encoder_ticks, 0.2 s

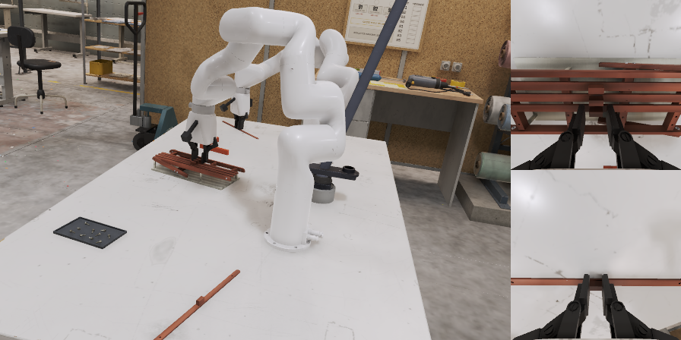R joints 77 -50 -113 118 -60 56 -50, 430 -660 31, -1 -1 -100, 73 -68 -1, 17. L joints 51 19 -7 120 2 42 119, 420 -20 74, 1 2 -100, 97 -24 0, 30. Camera -16 1429 593, 15 -93 -35, -97 -20 10
2929,1479,762,3389,1370,2688,1484,17,2631,2264,1969,3413,2072,2521,3404,30

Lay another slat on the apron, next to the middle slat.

2925,1483,770,3389,1376,2693,1481,9,2631,2257,1968,3413,2071,2527,3404,30
